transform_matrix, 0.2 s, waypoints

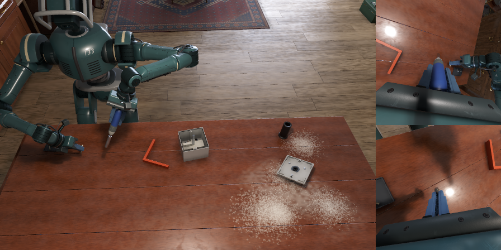R 422 -15 81, -26 41 -87, 27 90 35, 4. L 428 193 279, 26 -43 -86, -7 -90 42, 29. Base. Camera 1171 470 1121, -64 2 -77, 4 100 -1
right matrix: -0.928 0.268 -0.257 0.422 0.145 0.899 0.412 -0.015 0.342 0.345 -0.874 0.081; gripper: 0.004
left matrix: 0.962 -0.074 0.262 0.428 0.047 -0.903 -0.428 0.193 0.268 0.424 -0.865 0.279; gripper: 0.029
base: 0.000 0.000 0.000

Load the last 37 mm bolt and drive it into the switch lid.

right matrix: -0.809 0.498 -0.311 0.440 0.301 0.807 0.508 0.018 0.504 0.317 -0.803 0.086; gripper: 0.000
left matrix: 0.962 -0.075 0.263 0.428 0.047 -0.902 -0.429 0.193 0.269 0.426 -0.864 0.280; gripper: 0.000
